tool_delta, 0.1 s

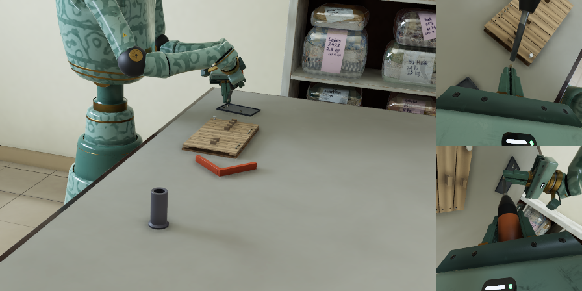R 97 467 1955, 28 54 79, -47 -64 61, 37. L 66 570 2059, 13 76 -64, -98 0 -19, 2. Base. Camera 643, 2 34 94, 100 -6 0

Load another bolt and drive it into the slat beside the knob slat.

R500500499500500500463 L508501500500492500503
